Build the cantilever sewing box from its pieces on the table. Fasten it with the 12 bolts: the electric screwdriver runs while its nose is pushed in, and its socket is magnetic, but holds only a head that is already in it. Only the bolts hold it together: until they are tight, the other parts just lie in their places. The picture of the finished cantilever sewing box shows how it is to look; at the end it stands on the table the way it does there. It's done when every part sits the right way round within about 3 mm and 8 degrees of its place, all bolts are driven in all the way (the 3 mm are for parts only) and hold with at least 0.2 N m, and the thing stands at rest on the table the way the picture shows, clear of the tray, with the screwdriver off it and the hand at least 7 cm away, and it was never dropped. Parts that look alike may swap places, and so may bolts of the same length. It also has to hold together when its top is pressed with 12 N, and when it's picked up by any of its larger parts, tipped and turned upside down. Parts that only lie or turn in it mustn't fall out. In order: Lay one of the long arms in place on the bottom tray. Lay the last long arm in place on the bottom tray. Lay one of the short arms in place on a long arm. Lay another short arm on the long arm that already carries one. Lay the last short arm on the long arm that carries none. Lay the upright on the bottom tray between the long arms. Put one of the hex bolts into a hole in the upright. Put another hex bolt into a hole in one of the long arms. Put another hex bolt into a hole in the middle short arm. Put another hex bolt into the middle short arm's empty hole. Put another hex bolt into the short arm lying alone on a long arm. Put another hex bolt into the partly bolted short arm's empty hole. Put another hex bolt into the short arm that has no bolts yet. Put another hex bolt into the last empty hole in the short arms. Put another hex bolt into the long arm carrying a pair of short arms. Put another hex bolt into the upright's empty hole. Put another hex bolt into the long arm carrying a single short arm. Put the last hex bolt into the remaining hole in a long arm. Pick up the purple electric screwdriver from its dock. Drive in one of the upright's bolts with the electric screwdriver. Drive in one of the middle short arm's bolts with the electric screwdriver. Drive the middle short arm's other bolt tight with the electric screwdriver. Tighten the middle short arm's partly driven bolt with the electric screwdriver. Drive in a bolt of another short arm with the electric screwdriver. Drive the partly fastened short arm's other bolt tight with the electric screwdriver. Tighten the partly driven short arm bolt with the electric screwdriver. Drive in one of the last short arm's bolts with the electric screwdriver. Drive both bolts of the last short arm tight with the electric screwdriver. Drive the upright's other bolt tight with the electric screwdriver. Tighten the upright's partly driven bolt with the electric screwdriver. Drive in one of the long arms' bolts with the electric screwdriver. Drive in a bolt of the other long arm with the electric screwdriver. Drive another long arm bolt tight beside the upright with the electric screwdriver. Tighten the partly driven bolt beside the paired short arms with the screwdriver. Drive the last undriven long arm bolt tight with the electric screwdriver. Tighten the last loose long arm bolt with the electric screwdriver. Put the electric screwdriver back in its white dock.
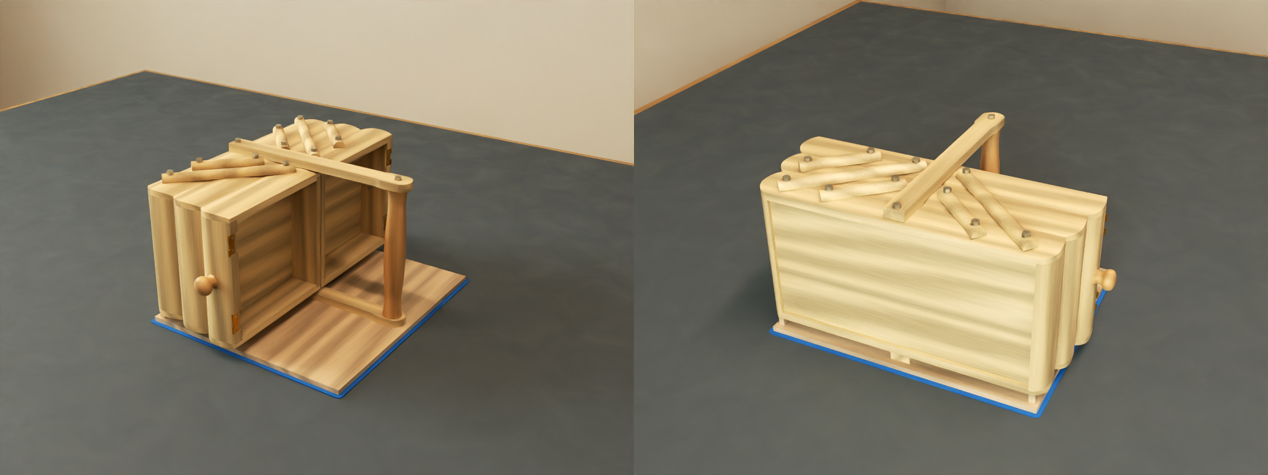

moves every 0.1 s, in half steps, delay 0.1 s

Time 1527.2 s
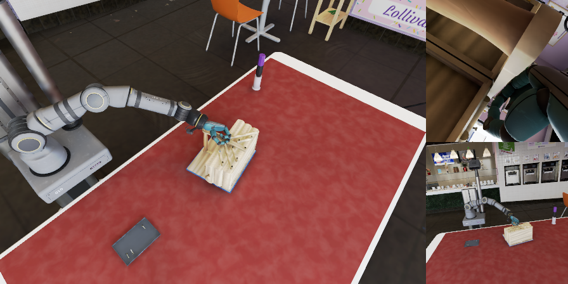C552 R521696401543535417589501546000t515533590i516544592m506536558e405650416

R500500498
hold
hold
hold
hold
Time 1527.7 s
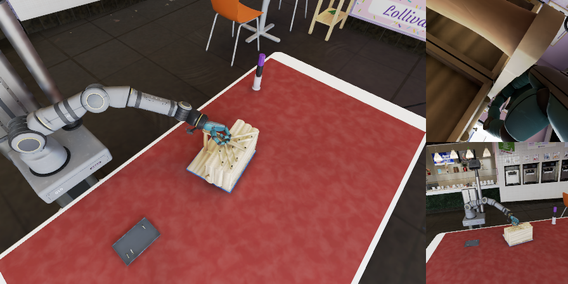C552 R521696401543535417589501546000t515534590i516544592m506536558e405650416

hold
hold
hold
hold
hold
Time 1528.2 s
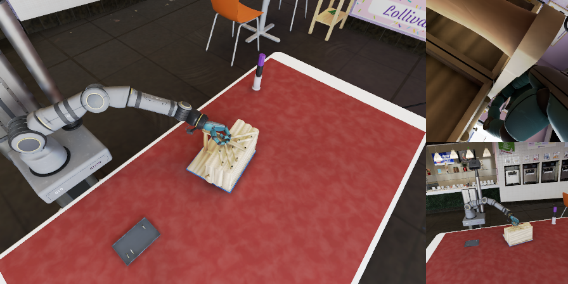C552 R521696401543535417589501546000t515534590i516544592m506536558e405650416

hold
hold
hold
R498500500
R498504500
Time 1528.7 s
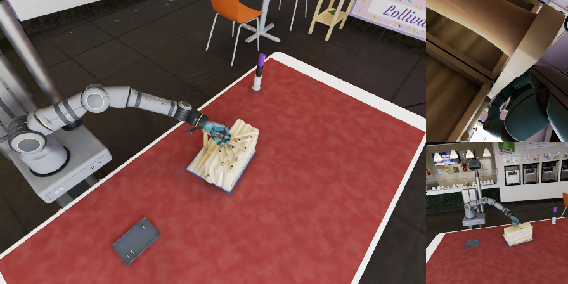C552 R521696402543535417589501546000t515534590i516544592m506536558e405650416

hold
hold
hold
hold
hold
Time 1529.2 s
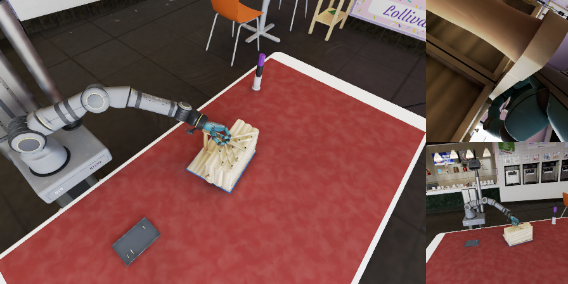C552 R521697402543535417589501546000t515534590i516544592m506536558e405650416

hold
hold
hold
hold
hold
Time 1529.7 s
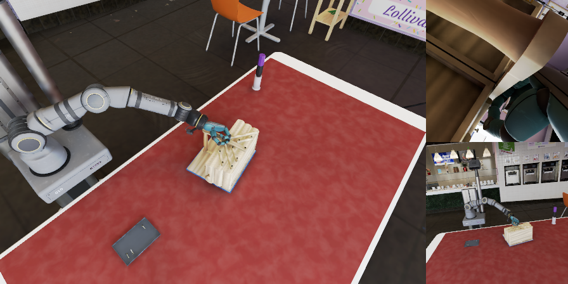C552 R521697402543535417589501546000t515534590i516544592m506536558e405650416

hold
hold
hold
hold
hold
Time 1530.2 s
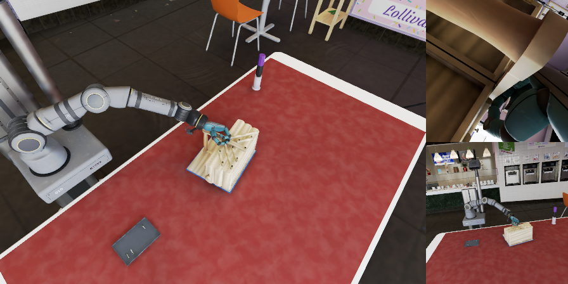C552 R521697402543535417589501546000t515534590i516544592m506536558e405650416

hold
hold
hold
hold
hold
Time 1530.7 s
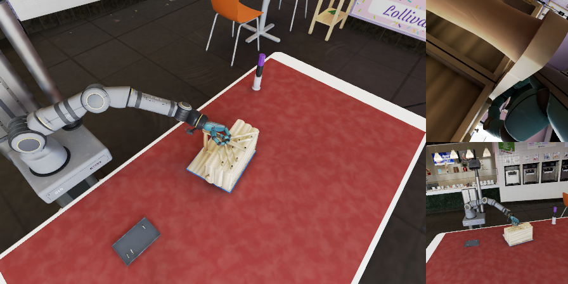C552 R521697402543535417589501546000t515534590i516544592m506536558e405650416

hold
hold
hold
hold
hold
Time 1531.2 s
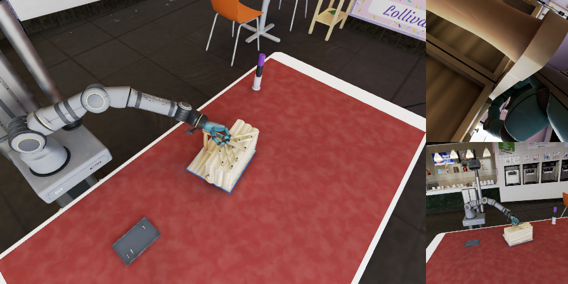C552 R521697402543535417589501546000t515534590i516544592m506536558e405650416

hold
hold
hold
hold
hold
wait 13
